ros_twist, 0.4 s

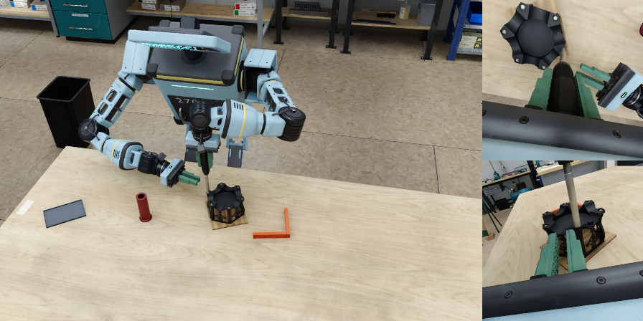R 441 74 865, 18 98 -10, 98 -19 0, 12. L 477 132 988, -1 0 -100, 1 -100 0, 28. Base. Camera 1744 590 2098, -75 -19 -64, -23 97 -3

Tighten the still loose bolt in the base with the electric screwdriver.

right_twist: {linear: {x: 0.000, y: 0.000, z: 0.000}, angular: {x: 0.00, y: 0.00, z: 0.00}}
right_gripper: {position: 0.012}
left_twist: {linear: {x: 0.000, y: 0.000, z: 0.000}, angular: {x: 0.00, y: 0.00, z: 0.00}}
left_gripper: {position: 0.000}
cmd_vel: {linear: {x: 0.000, y: 0.000}, angular: {z: 0.000}}
